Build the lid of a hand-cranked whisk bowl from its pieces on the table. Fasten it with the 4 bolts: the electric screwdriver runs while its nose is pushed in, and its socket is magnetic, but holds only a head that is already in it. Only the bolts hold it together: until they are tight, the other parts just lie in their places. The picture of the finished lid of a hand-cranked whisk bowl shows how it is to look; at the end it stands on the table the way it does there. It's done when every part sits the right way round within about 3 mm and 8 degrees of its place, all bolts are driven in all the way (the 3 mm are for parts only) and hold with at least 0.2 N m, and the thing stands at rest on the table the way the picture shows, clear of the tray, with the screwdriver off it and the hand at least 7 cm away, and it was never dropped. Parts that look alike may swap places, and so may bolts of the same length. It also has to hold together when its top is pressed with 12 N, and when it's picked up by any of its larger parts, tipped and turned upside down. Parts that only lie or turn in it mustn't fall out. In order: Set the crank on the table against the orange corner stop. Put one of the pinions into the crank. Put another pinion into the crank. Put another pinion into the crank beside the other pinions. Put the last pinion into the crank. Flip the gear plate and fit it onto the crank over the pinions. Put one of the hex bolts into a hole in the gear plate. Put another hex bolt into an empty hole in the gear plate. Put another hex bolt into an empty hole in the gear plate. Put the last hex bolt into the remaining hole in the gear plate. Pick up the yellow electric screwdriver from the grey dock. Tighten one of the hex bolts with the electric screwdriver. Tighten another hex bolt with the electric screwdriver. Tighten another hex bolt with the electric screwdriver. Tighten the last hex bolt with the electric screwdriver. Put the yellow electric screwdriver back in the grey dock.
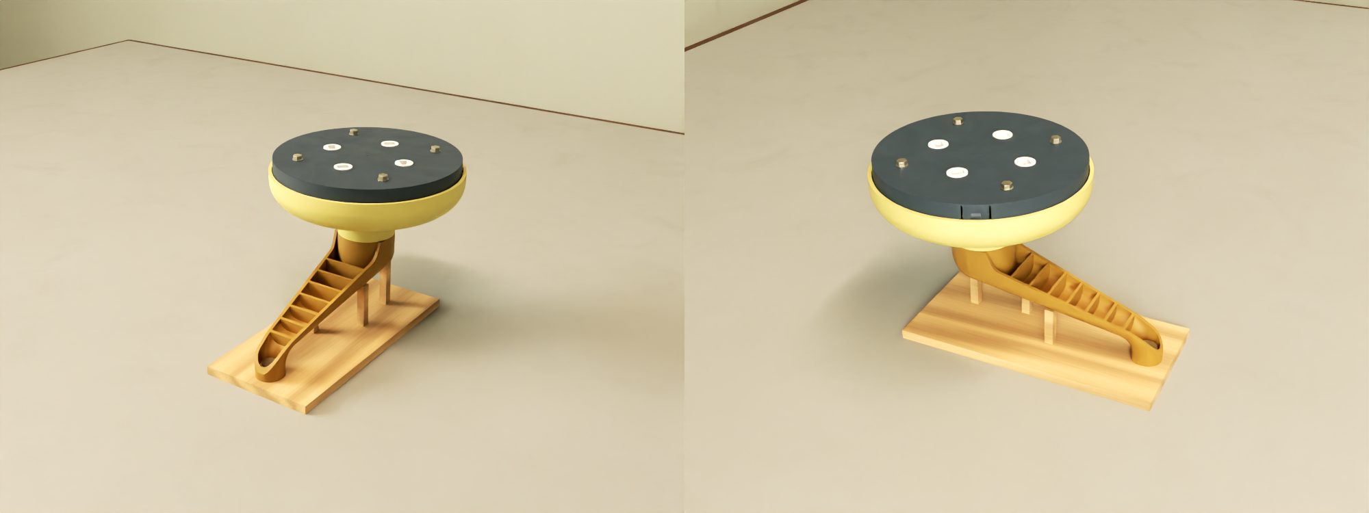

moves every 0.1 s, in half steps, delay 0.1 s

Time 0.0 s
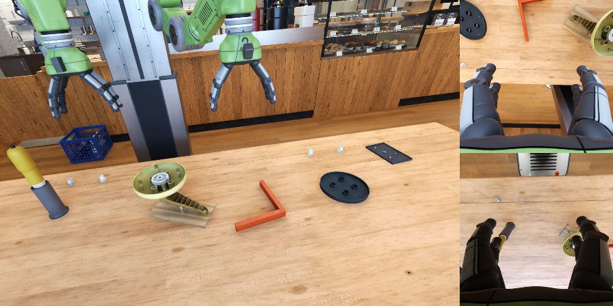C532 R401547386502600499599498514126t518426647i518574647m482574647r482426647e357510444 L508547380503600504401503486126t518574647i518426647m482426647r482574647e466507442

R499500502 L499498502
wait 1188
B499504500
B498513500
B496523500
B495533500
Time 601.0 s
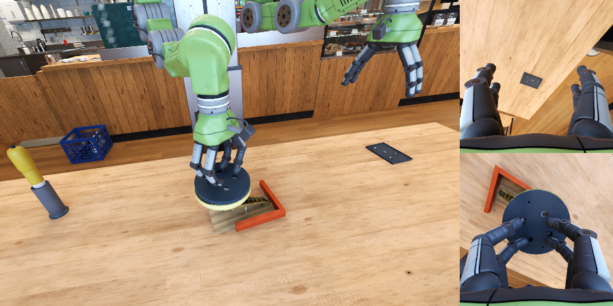C532 R491574345497600499434497425029t518473644i518519642m482519642r482481642e457515413 L591544383505600501441502581126t518574647i518426647m482426647r482574647e551501447

R499506502t500484502
R499508502r500487501
R497512503i500503500m500506500r500490501
R497514503m500505500r500490501
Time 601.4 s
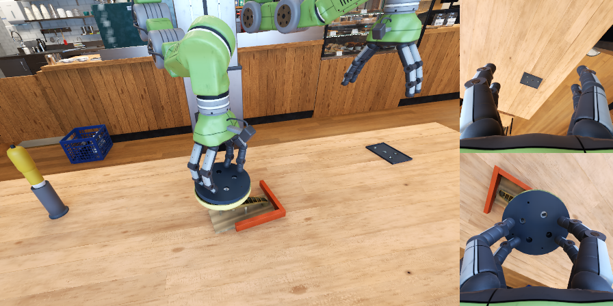C532 R491575345497600499434497425069t518457646i518543647m482541646r482462646e457514413 L591544383505600501441502581126t518574647i518426647m482426647r482574647e551501447

R497516505r500490501
R497518505r500490501
R497520505r500490501
Rm500503501r500490502
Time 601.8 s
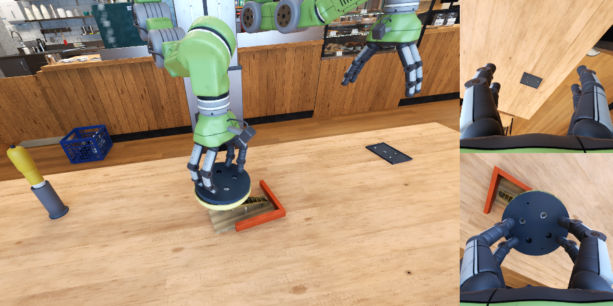C532 R492575344497600499434497425069t518457646i518543647m482543646r482459645e458514412 L591544383505600501441502581126t518574647i518426647m482426647r482574647e551501446

hold
Rr500491502
Rr500490502
hold
Rr500490502
Rr500490502
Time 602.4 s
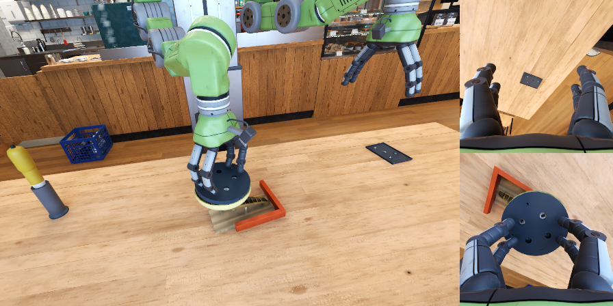C532 R492575344497600499434497425069t518457646i518543647m482543646r482458646e458514412 L591544383505600501441502581126t518574647i518426647m482426647r482574647e551501446

hold
hold
hold
hold
Rm500503501r500489501
hold
hold
hold
hold
Rr500488501
Rm500504501
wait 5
Rr500491501
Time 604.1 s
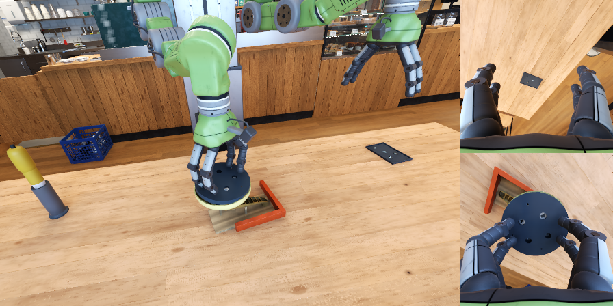C532 R492574344497600499434497425069t518457646i518543647m482544647r482453647e458514412 L591544383505600501441502581126t518574647i518426647m482426647r482574647e551501446

Rr500493501
hold
Rr500496501
Rm500502500r500497501
Rr500499501
Rr500500501
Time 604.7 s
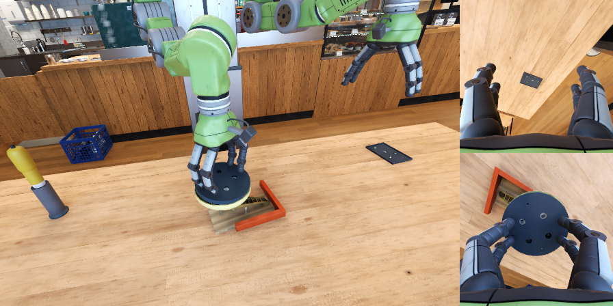C532 R492574344497600499434497425069t518457646i518543647m482544647r482451647e458514412 L591544383505600501441502581126t518574647i518426647m482426647r482574647e551501446

Rr500502501
Rm500501500r500503501
Rr500504501
Rm500500501r500505501
Rm500499501r500505501
Rr500506501
Rm500498501r500507501
Rr500508501
Rm500497501r500509501
Rr500510501
Rm500496501r500511501
hold
Rm500495500r500512500
Rr500513500
Rm500494500r500514500
Rr500515500
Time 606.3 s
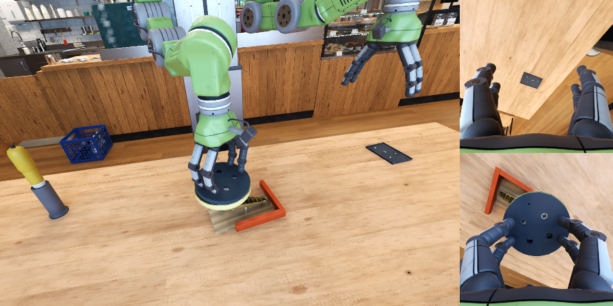C532 R492575345497600499434498425069t518457646i518543647m482544646r482453646e458514412 L591544383505600501441502581126t518574647i518426647m482426647r482574647e551501446

Rm500494500
Rm500494501r500516501
Rm500494501
Rr500517500
Rr500518500
hold
Rr500518500
Rr500519499
Rm500497500
Rr500520499
hold
Rm500498501
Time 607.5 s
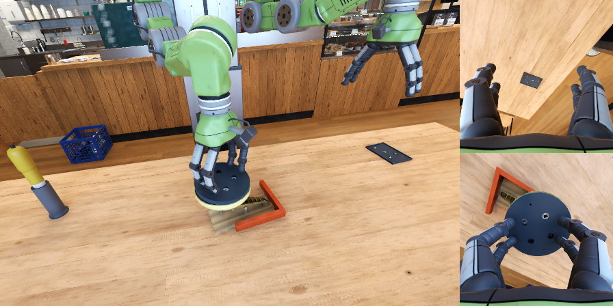C532 R492575345497600500434498425069t518457646i518543647m482541646r482455646e458514412 L591544383505600500441502581126t518574647i518426647m482426647r482574647e551501446

Rm500499501r500520499
Rr500521499
hold
Rm500500501
Rr500521499
hold
Rr500522499
hold
Rm500501500
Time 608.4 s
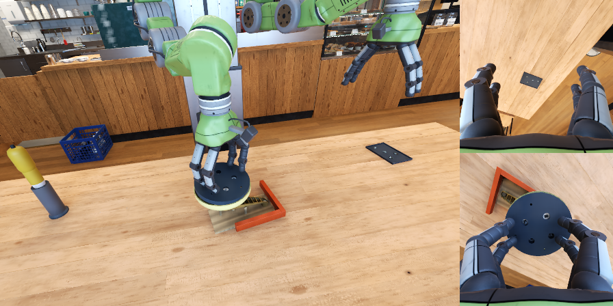C532 R492575345497600500434498425069t518457646i518543647m482541647r482463646e458514412 L591544383505600500441502581126t518574647i518426647m482426647r482574647e551501446

Rr500514500
Rr500506501
Rm500503500r500500502
Rr500496503
Rm500503500r500492503
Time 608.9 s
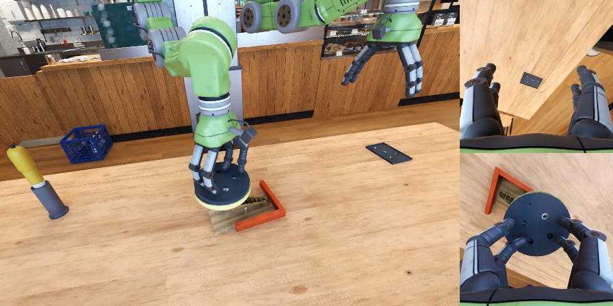C532 R492575345497600499434498425069t518457646i518543647m482541646r482474645e458514412 L591544383505600501441502581126t518574647i518426647m482426647r482574647e551501446

Rr500488503
Rr500485503
Rm500503501r500482503
Rm500504501r500480503
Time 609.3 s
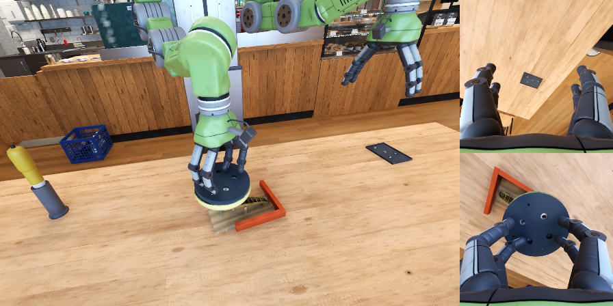C532 R492575344497600499434497425069t518457646i518543647m482542646r482472645e458514412 L591544383505600501441502581126t518574647i518426647m482426647r482574647e551501446

Rr500477503
Rr500475503
Rr500474502
Rr500475501
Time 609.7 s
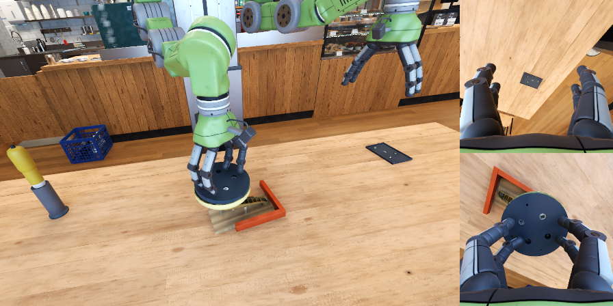C532 R491574344497600499434497425069t518457646i518543647m482543647r482465646e458514412 L591544383505600501441502581126t518574647i518426647m482426647r482574647e551501446

Rr500476500
Rm500504500r500477500
Rr500477499
Rr500477499
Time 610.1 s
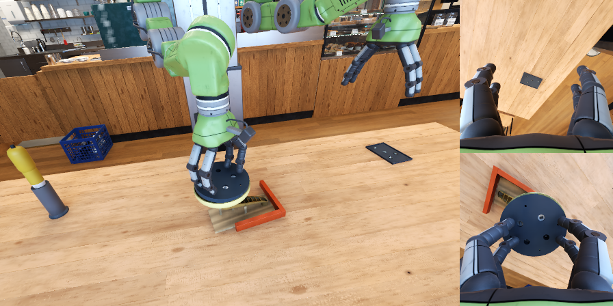C532 R491574344497600499434497425069t518457646i518543647m482543646r482460646e458514412 L591544383505600501441502581126t518574647i518426647m482426647r482574647e551501446

Rr500476499
hold
hold
Rm500502501r500485500
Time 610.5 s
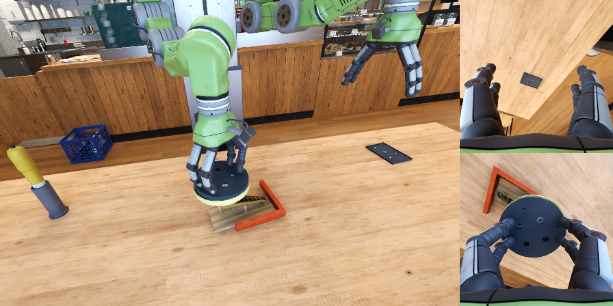C532 R492575344497600499434497425069t518457646i518543647m482546646r482444646e458514412 L591544383505600501441502581126t518574647i518426647m482426647r482574647e551501447

Rm500500501r500494500
Rm500498501r500502501
Rr500506501
Rm500496501r500510501
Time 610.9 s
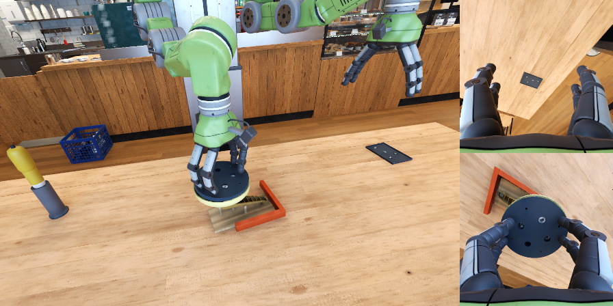C532 R492575344497600499434497425069t518457646i518543647m482547646r482439646e458514412 L591544383505600501441502581126t518574647i518426647m482426647r482574647e551501447

Rr500513502
Rm500494501r500516502
Rm500492501r500519502
Rm500491501r500522501
Rm500490501r500523501
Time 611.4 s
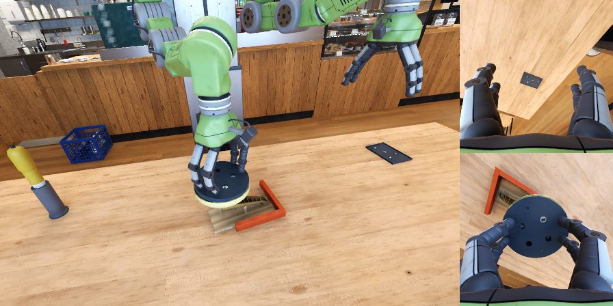C532 R492575344497600499434497425069t518457646i518543647m482548646r482442646e458514412 L591544383505600501441502581126t518574647i518426647m482426647r482574647e551501447

R491520506500500500500m500490501r500523500
Rm500490501r500521500
Rr500518500
Rm500489500r500518500
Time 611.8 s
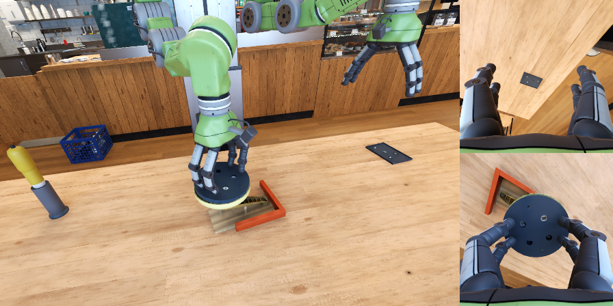C532 R492575344498600499434498425069t518457646i518543647m482547647r482454646e458514412 L591544383505600501441502581126t518574647i518426647m482426647r482574647e551501447

Rm500488500
Rm500491499r500517500
hold
hold
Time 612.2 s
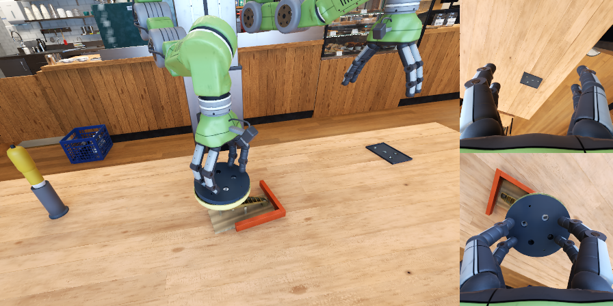C532 R493575344498600499434498425069t518457646i518543647m482539646r482457646e458514412 L591544383505600501441502581126t518574647i518426647m482426647r482574647e551501447

Rm500497500
hold
Rm500500501
Rm500501501r500516500
hold
Rm500502501
Rm500503501
Rm500504501
Rm500505501r500515501
hold
Rm500506500
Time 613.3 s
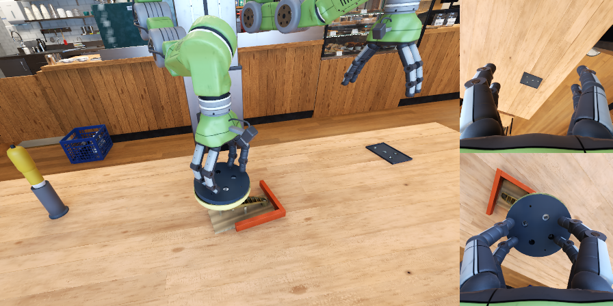C532 R493575345498600500433498425069t518457646i518543647m482539647r482458646e458514412 L591544383505600501441502581126t518574647i518426647m482426647r482574647e551501446

Rm500507500r500514500
hold
Rm500507501r500513500
hold
Rm500506501
Rr500512499
hold
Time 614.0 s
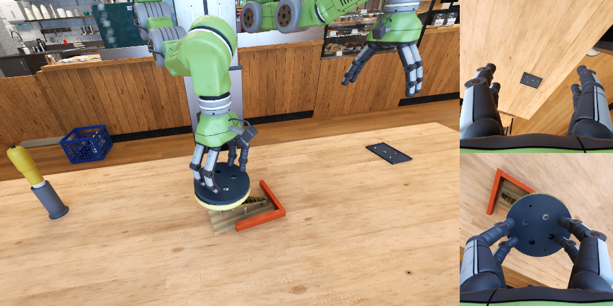C532 R493574345498600500433499425069t518457646i518543647m482543647r482458647e458514412 L591544383505600500441502581126t518574647i518426647m482426647r482574647e551501446

hold
hold
Rr500511500
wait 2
Rm500502500
hold
Rm500501500r500511500
hold
Rm500500501r500510501
hold
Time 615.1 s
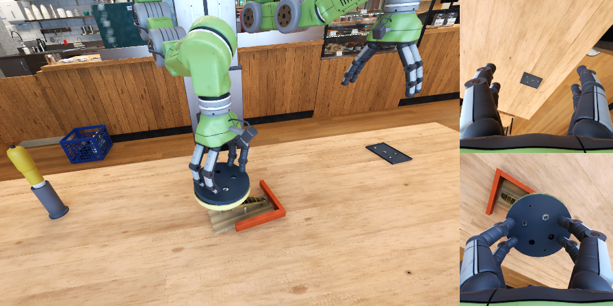C532 R493575345498600500434498425069t518457646i518543647m482545646r482457646e458514412 L591544383505600501441502581126t518574647i518426647m482426647r482574647e551501446

Rm500500501
R489520505m500500501
Rm500500501
hold
hold
hold
Rm500499500
hold
hold
hold
Rr500511500
hold
hold
Rm500498501
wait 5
Rm500497500
hold
hold
hold
hold
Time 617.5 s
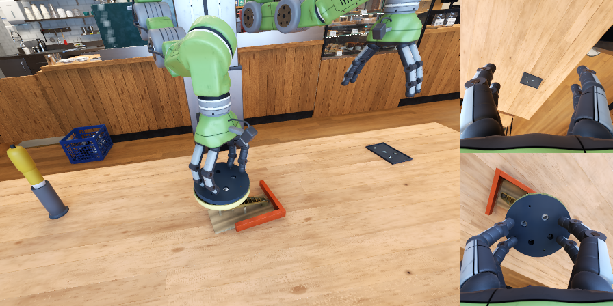C532 R492575344498600499434498425069t518457646i518543647m482544646r482457646e458514412 L591544383505600501441502581126t518574647i518426647m482426647r482574647e551501446

hold
hold
hold
hold
Rm500497500
hold
hold
Rm500496501
hold
Rr500512500
hold
hold
hold
hold
hold
Rm500495500
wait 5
Rm500497501
Rm500498501
hold
Rr500512501
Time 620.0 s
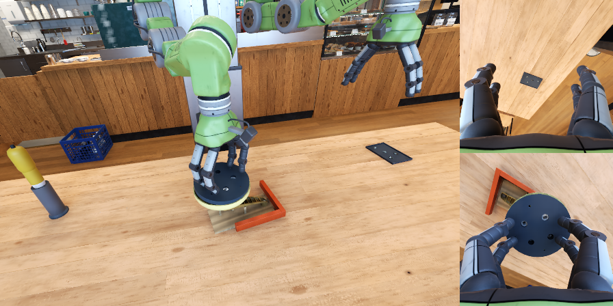C532 R492574344498600499434498425069t518457646i518543647m482542647r482457647e458514412 L591544383505600501441502581126t518574647i518426647m482426647r482574647e551501446

Rm500499501
hold
hold
Rr500512500
Rm500500501
hold
Rm500501500
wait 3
Rr500511500
Rm500501500
hold
hold
Rm500502501
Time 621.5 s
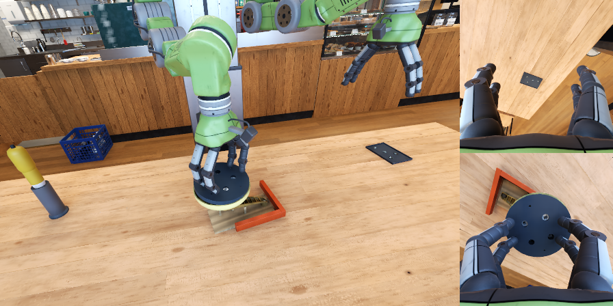C532 R493575345498600500434498425069t518457646i518543647m482542646r482458646e458514412 L591544383505600501441502581126t518574647i518426647m482426647r482574647e551501446

hold
Rr500510500
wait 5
Rm500503501
hold
Rr500509501
hold
hold
hold
Rm500504501
hold
hold
hold
hold
Rm500505500
Rr500508500
hold
Rm500505501r500508501
hold
hold
hold
Rr500508501
hold
Rr500508501
hold
Rm500502500
hold
hold
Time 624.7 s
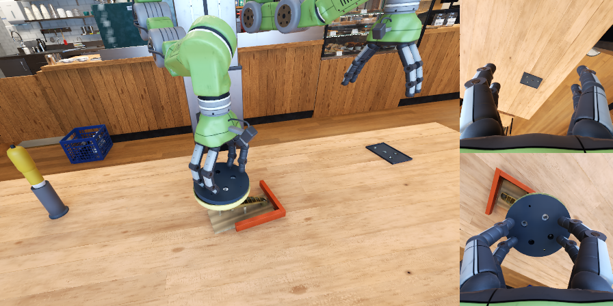C532 R492575344498600499434498425069t518457646i518543647m482544647r482457647e458514412 L591544383505600501441502581126t518574647i518426647m482426647r482574647e551501446

hold
Rm500501500
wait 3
Rm500500501
hold
Rr500508500
hold
Rm500499501
hold
hold
Rr500508501
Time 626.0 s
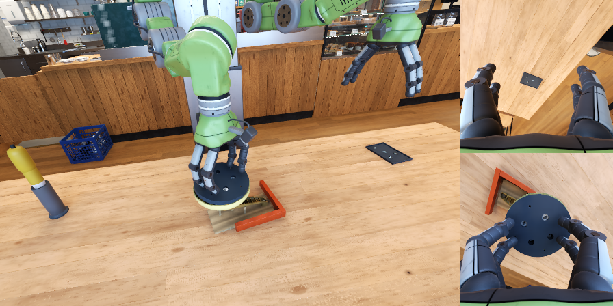C532 R492575344498600499434498425069t518457646i518543647m482544647r482457646e458514412 L591544383505600501441502581126t518574647i518426647m482426647r482574647e551501446

Rm500498501
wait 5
Rm500498500
hold
Rr500509501
hold
hold
Rm500497500
hold
hold
Rm500497501r500510501
hold
hold
hold
hold
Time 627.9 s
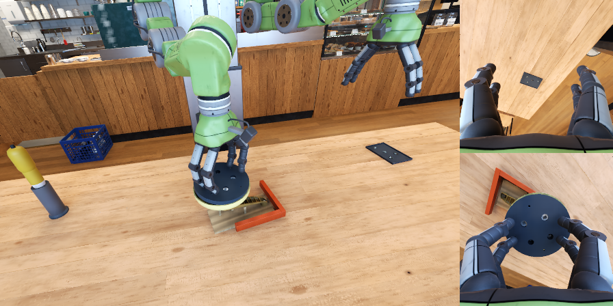C532 R492575344498600499434498425069t518457646i518543647m482543646r482456647e458514412 L591544383505600501441502581126t518574647i518426647m482426647r482574647e551501446

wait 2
Rm500496500
Rr500510500
hold
Rr500511500
hold
R491518506m500496501
R491512506
R491506506
R491500505m500496500
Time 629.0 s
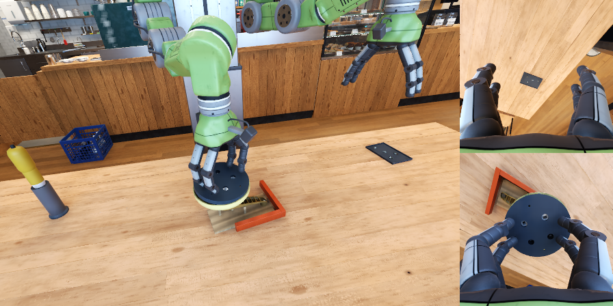C532 R492574345497600500434498425069t518457646i518543647m482543647r482458647e458514412 L591544383505600501441502581126t518574647i518426647m482426647r482574647e551501446

R493492504
R495486504m500499500r500503500
R499484502m500502500r500496500
R499486502m500503500r500492500
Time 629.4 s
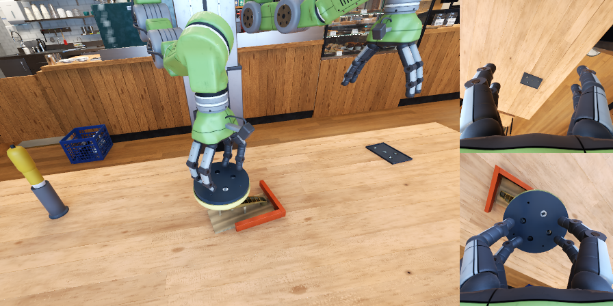C532 R491572345497600499434497425069t518457646i518543647m482540647r482466647e457514413 L591544383505600501441502581126t518574647i518426647m482426647r482574647e551501447

R499490502r500492500
R499494502r500494500
hold
hold
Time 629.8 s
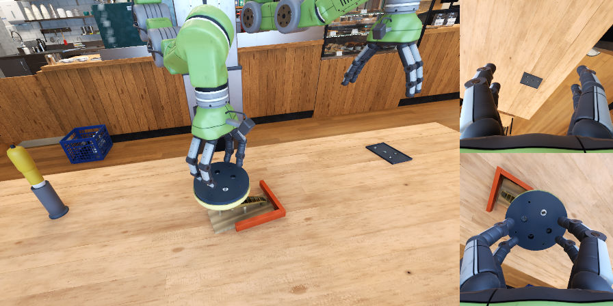C532 R491571345497600499434497425069t518457646i518543647m482542647r482457647e457513413 L591544383505600501441502581126t518574647i518426647m482426647r482574647e551501447

hold
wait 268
R499498502500496500500t500499500i500501500m500502500r500498500
R499498502500490500500
R498498501502478499500t500496500i500504500m500505500r500496500
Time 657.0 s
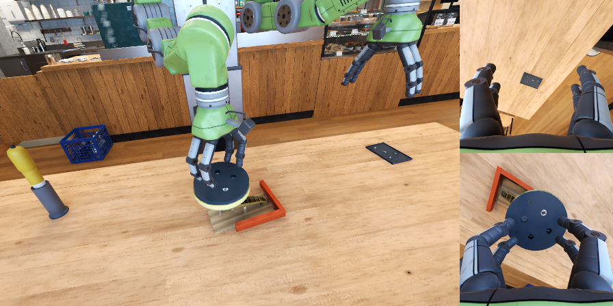C532 R491571345497600499436497423070t518457646i518543647m482543647r482457647e457513413 L591544383505600501441502581126t518574647i518426647m482426647r482574647e551501447

R498498501502464499500i500504500
R496498501502454499500t500495500i500505500m500505500r500496500
R496498501502446499500t500495500i500506500m500505500r500495500
R498498501502444499500r500495500
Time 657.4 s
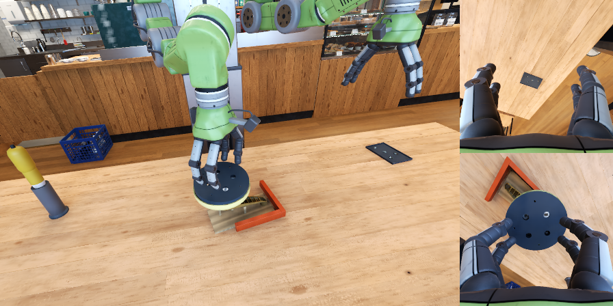C532 R491571345497600500456499410077t518453646i518547647m482547647r482453647e457513412 L591544383505600501441502581126t518574647i518426647m482426647r482574647e551501447

R498498501502442499500t500494500i500507500m500506500r500493500
R499498502504444499500t500496500i500504500m500504500r500496500
R498496501504444499500t500493500i500507500m500507500r500493500
R498498501502444499500t500497500i500503500m500503500r500497500
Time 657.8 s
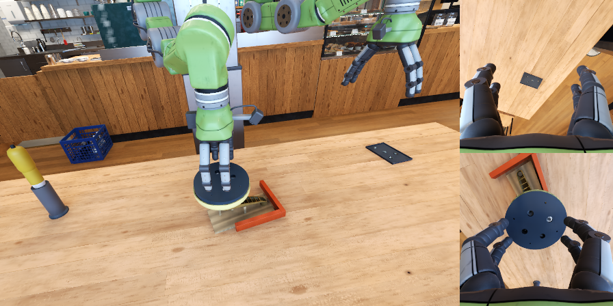C532 R490571345498600501503501400092t518446646i518554647m482554647r482446647e458513411 L591544383505600501441502581126t518574647i518426647m482426647r482574647e551501447

R498498501502442499500t500493500i500507500m500507500r500493500
R498498501503444497500t500498500i500502500m500503500r500497500e504504491
R498498501503444497500t500493500i500507500m500507500r500493500
R496498501504444499500t500498500i500503500m500503500r500497500
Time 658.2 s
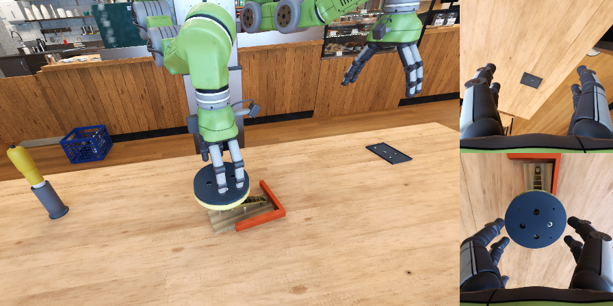C532 R490571344499600503544503410103t518440647i518559647m482559647r482440647e458514409 L591544383505600501441502581126t518574647i518426647m482426647r482574647e551502447

R498496501503444497500t500493500i500508500m500508500r500493500
R499498502503444497500t500498500i500503499m500503499r500497499
R496498501503444497500t500493500i500507500m500507500r500493500
R496498501503442497500t500497500i500503500m500503500r500497500
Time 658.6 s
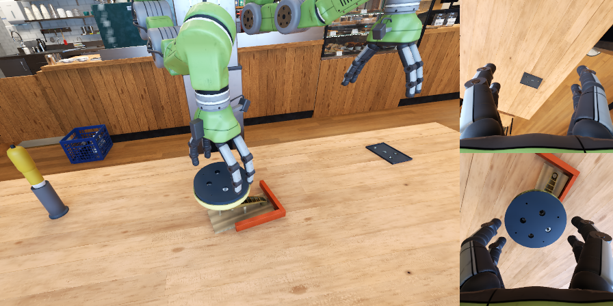C532 R490571343499600505578504437115t518434647i518566647m482566647r482434647e459513408 L591544383505600501441502581126t518574647i518426647m482426647r482574647e551501447

R498496501503444497500t500494500i500506500m500506500r500493500
R498498501503444497500t500498500i500502500m500502500r500498500
R498498501503444495500t500496500i500504500m500504500r500496500
R498498501503444495500
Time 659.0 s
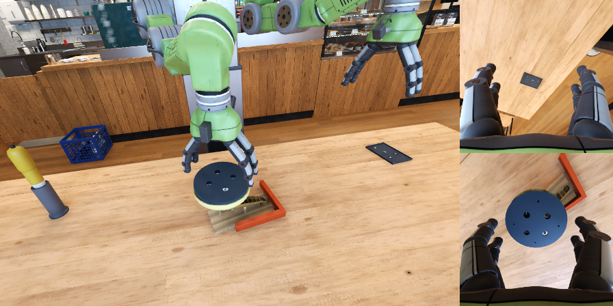C532 R490570342499600507596503471126t518428647i518572647m482572647r482428647e460512407 L591544383505600501441502581126t518574647i518426647m482426647r482574647e551501447

R498500501505444495500
R498500501505446495500
R499500502503450497500
R499498502501458498500
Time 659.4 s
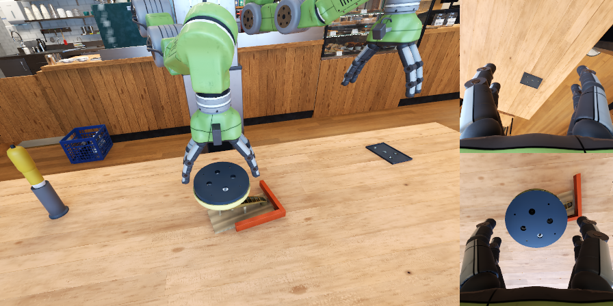C532 R490571342499599510599499517126t518426647i518574647m482574647r482426647e460512405 L591544383505600501441502581126t518574647i518426647m482426647r482574647e551501447

R499498502501472498500
R497498503501486498500
hold
R497498503500498500500
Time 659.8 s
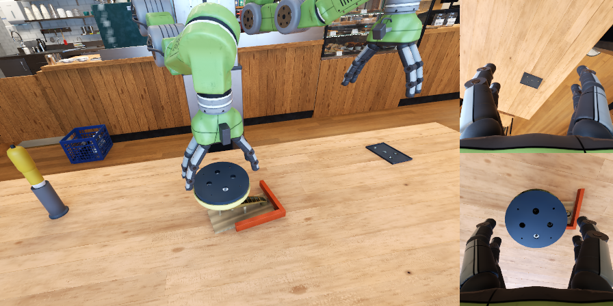C532 R490571341499599511594497535126t518426647i518574647m482574647r482426647e460512405 L591544383505600501441502581126t518574647i518426647m482426647r482574647e551501447

hold
hold
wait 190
R498500501
R499504502
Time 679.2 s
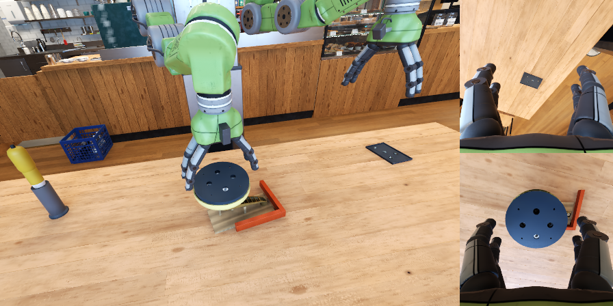C532 R490571341499599511593497535126t518426647i518574647m482574647r482426647e460512405 L591544383505600501441502581126t518574647i518426647m482426647r482574647e551501447

R497508505
R497514505
R497520505
R497520505
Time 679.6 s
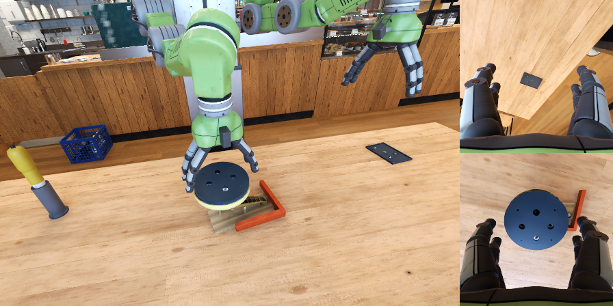C532 R490573342499599511593497536126t518426647i518574647m482574647r482426647e460512405 L591544383505600501441502581126t518574647i518426647m482426647r482574647e551501447

R495518505
R497512505
R497508503
R499504502500500500500
